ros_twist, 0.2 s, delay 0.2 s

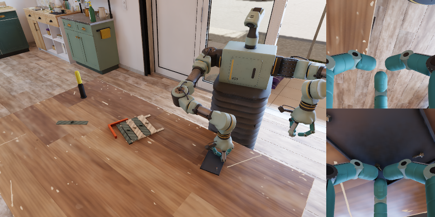R 483 6 9, -7 5 -100, -94 -34 5, 10, tips 0 -13 133, 11 6 132, -11 6 133. L 369 296 173, 0 0 -100, -88 -47 0, 15, tips 0 15 132, 13 -8 133, -14 -8 133. Base. Camera 1307 92 844, -74 -38 -56, -44 90 -3

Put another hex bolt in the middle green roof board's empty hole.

right_twist: {linear: {x: -0.003, y: 0.002, z: -0.012}, angular: {x: 0.00, y: 0.00, z: 0.00}}
right_gripper: {position: 0.010}
right_thumb: {thumb_x: 0.000, thumb_y: 0.000, thumb_z: 0.000}
right_index: {index_x: 0.000, index_y: 0.000, index_z: 0.000}
right_middle: {middle_x: 0.000, middle_y: 0.000, middle_z: 0.000}
left_twist: {linear: {x: 0.000, y: 0.000, z: 0.000}, angular: {x: 0.00, y: 0.00, z: 0.00}}
left_gripper: {position: 0.015}
left_thumb: {thumb_x: 0.000, thumb_y: 0.000, thumb_z: 0.000}
left_index: {index_x: 0.000, index_y: 0.000, index_z: 0.000}
left_middle: {middle_x: 0.000, middle_y: 0.000, middle_z: 0.000}
cmd_vel: {linear: {x: 0.000, y: 0.000}, angular: {z: 0.00}}
